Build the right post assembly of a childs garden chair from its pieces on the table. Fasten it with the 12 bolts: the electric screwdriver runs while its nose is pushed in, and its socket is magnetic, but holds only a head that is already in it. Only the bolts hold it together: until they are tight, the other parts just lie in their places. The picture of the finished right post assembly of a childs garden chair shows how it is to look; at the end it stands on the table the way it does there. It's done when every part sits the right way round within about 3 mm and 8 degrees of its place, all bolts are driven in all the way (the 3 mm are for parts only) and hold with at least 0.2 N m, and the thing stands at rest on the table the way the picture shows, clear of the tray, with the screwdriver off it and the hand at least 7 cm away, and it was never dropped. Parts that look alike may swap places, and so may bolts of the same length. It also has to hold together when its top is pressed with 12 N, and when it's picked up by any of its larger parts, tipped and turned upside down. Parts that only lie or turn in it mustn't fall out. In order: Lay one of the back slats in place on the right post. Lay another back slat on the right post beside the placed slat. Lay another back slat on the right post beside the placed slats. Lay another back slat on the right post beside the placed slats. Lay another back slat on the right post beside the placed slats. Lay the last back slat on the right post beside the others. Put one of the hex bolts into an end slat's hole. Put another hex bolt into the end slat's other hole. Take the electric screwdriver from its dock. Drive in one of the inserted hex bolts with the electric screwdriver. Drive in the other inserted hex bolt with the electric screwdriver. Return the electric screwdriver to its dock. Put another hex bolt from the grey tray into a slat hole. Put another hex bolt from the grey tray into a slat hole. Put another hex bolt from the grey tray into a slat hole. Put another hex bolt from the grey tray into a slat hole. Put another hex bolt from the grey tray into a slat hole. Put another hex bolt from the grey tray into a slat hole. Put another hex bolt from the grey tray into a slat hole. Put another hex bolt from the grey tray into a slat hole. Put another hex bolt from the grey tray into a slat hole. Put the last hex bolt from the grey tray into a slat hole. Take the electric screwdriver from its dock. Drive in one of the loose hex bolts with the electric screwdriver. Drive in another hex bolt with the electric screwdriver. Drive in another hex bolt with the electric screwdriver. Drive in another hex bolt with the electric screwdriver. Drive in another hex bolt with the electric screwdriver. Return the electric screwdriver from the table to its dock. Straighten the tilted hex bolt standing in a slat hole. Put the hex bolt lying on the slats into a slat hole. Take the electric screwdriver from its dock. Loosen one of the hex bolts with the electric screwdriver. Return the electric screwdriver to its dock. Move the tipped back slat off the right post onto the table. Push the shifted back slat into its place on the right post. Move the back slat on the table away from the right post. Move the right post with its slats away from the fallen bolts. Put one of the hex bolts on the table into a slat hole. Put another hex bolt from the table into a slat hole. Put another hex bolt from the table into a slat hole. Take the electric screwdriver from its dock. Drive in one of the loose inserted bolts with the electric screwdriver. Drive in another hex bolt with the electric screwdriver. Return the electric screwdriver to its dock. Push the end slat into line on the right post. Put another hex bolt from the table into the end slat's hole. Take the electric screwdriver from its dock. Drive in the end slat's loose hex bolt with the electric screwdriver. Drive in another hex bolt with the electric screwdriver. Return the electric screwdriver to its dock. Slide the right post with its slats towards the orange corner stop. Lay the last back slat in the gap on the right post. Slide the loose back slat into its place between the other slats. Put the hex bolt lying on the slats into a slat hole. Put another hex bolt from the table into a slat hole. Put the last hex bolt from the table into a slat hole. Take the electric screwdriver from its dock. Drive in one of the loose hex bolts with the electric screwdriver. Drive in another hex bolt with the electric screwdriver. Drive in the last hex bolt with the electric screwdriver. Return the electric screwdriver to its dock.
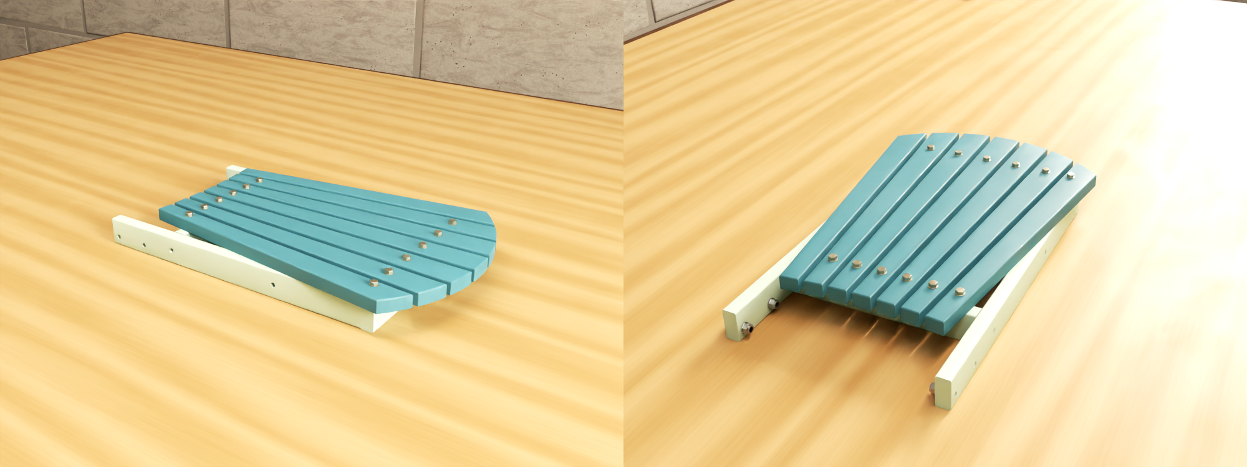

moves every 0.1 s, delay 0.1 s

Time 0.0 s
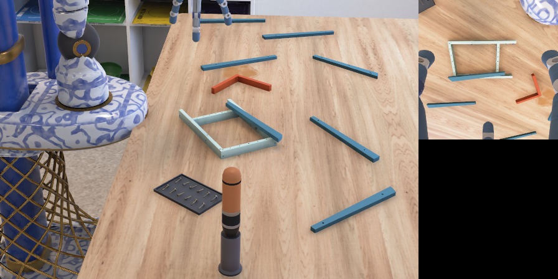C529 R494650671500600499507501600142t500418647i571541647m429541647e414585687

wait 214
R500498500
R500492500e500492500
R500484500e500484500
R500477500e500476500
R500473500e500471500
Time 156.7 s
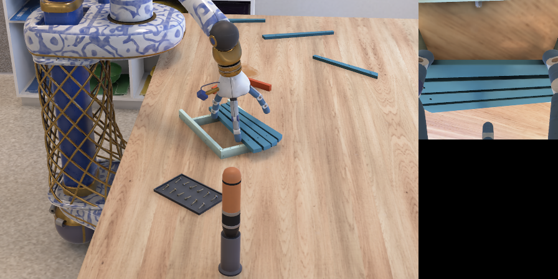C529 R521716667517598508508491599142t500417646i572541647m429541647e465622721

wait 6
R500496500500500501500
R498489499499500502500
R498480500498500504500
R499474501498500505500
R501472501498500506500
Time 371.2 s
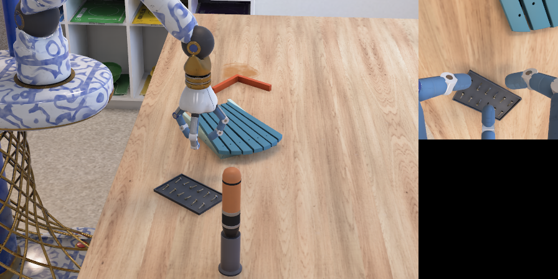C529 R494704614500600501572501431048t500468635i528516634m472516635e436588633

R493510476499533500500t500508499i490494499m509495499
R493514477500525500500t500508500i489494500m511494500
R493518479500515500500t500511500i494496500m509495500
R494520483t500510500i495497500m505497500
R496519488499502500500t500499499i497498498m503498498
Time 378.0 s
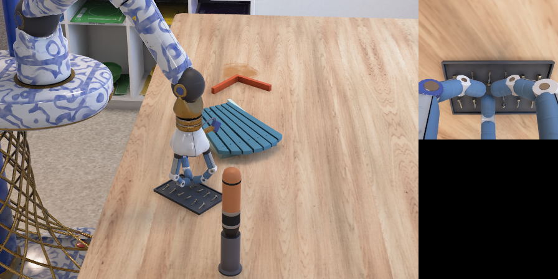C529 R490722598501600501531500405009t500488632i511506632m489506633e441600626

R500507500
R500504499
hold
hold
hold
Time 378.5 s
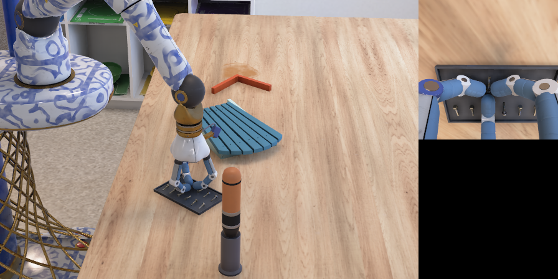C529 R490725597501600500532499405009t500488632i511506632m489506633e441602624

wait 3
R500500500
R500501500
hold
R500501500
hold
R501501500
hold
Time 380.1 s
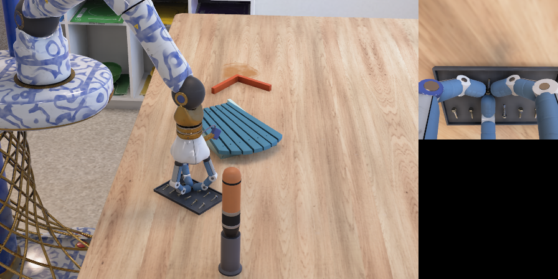C529 R490727597501600500532499405009t500488632i511506632m489506633e442603624

R500500500
hold
hold
hold
hold
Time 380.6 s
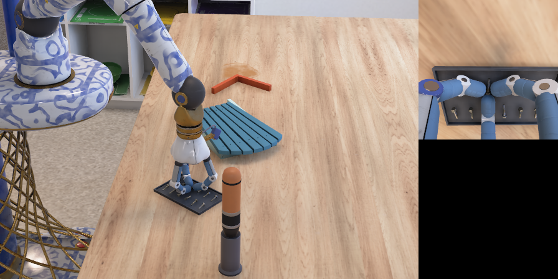C529 R490727597501600500532499405009t500488632i511506632m489506632e442603624

hold
hold
Rm499501500
hold
hold
hold
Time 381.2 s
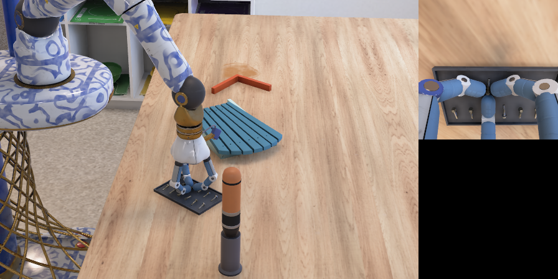C529 R490727597501600500532499405009t500488632i511506632m489507632e442603624

hold
hold
Rm500500501
hold
hold
Rm500499500
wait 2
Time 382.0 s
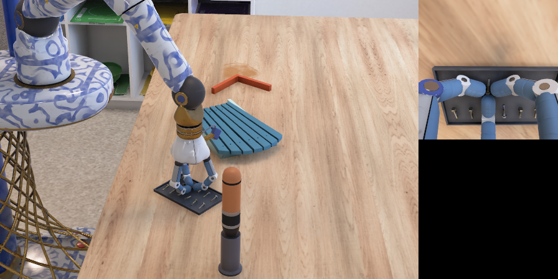C529 R490727597501600500532499405009t500487632i511506632m489506632e442603624

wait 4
R500499500501500499500
R500500500m500500501
Rm500501500
hold
R501501500t500505500i496498500m505498500
R500501500m504498500
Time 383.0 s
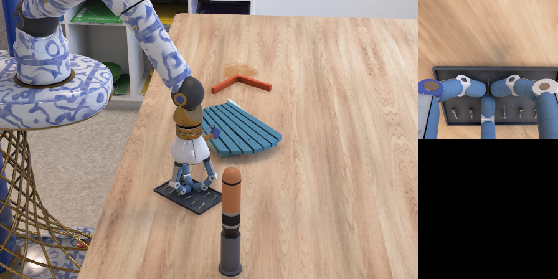C529 R490727597502600501532500405009t500488632i511506632m489506632e441603623

Ri496498500m504498500
Rt500499500i499500500m500499500
Rt500501499i497499498m503498498
Rt500504497i494497495m505497495
Rt500505497i493496495m507496495
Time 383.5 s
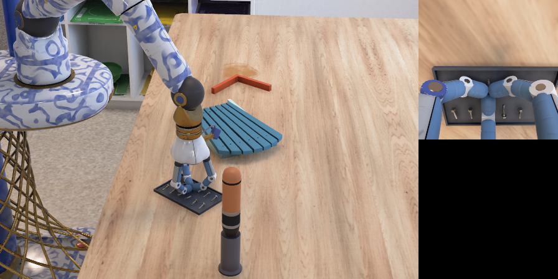C529 R490727597502600501532500405002t500491632i508504633m492504632e441603623

Ri494497496
hold
hold
hold
hold
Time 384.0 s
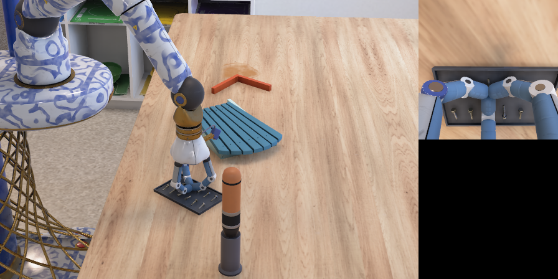C529 R490727597502600501532500405000t500492632i507504632m493504632e441603623

hold
hold
hold
hold
hold
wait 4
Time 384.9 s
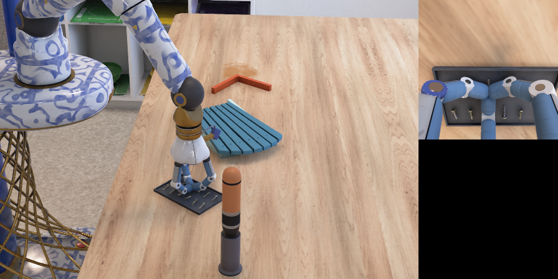C529 R490727597502600501532500405000t500492631i507504632m493504632e441603623

Ri495497496
Rm506496495
R500499500i495497497
R500492500t500503498i495498497m505497496
R501484501t500502499
R502475503i496498497m503497497
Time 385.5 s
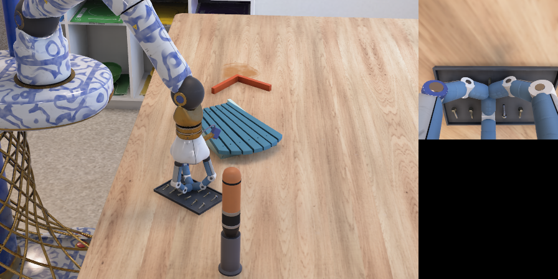C529 R490726597502600501532500405000t500493631i507504632m494504631e441602623

R504469506
R508465514
R514466523500497500500
R520476534499488500500t500501500m503498498
R525488543497479500500
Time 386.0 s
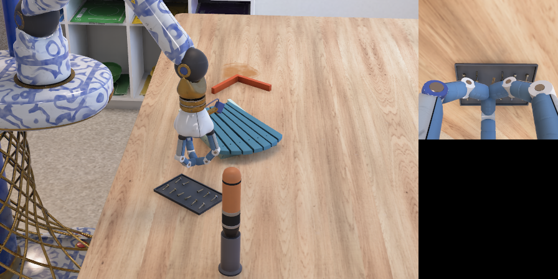C529 R493710603502600500533499406000t500493631i507504632m494503631e438592630

R528496547497474500500
R529498547497473500500i497497497
R528499547497472500500e515502516
R528500548497473500500
R528501547497473501500
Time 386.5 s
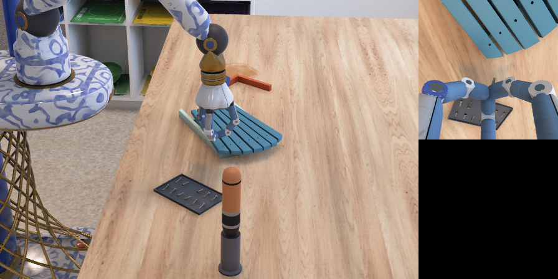C529 R507707630504600495574494433000t500493631i507504632m494503631e445590643

R528500545496473501500
R529500545496473500500
R528500544496474500500m503499498
R526500541497476501500
R525500539497478501500
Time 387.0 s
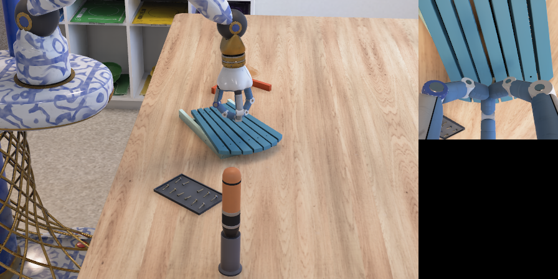C529 R521707654506599491597492475000t500493631i507504632m494503631e454594654

R522503535497480501500e516514513
R518506531497483501500t500501501
R515509525
R512512519500497500500
R507515512
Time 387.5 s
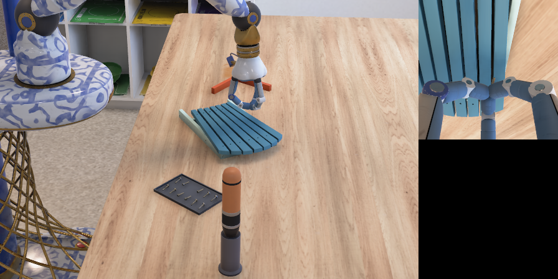C529 R530710671506599488600494502000t500494631i507504632m494503631e462602661

R504514506500500499500
R501508503
hold
hold
hold
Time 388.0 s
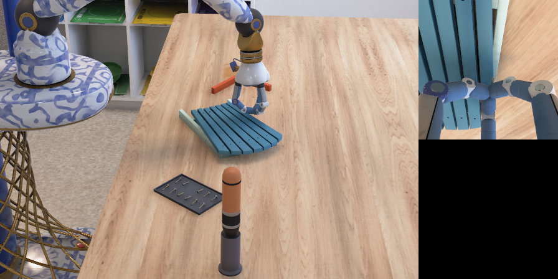C529 R531714674507599488600493503000t500494631i507504632m494504631e463604662

Rt500500501
hold
hold
hold
hold
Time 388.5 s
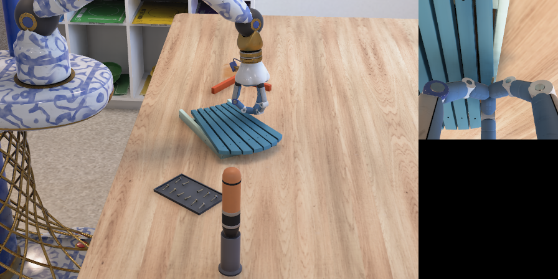C529 R531714674507599488600493503000t500494631i507504632m494504632e463604662

hold
hold
Ri495497496
hold
hold
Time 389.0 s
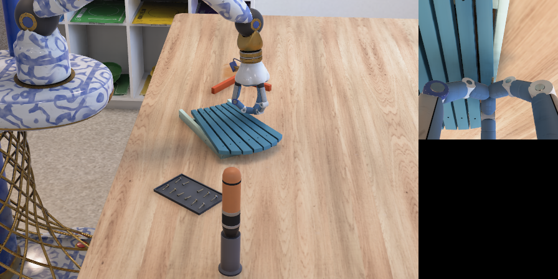C529 R531714674507599488600493503000t500494631i507504632m494504632e463604662

Rt500499501i496498497
Rm504498497
hold
hold
hold
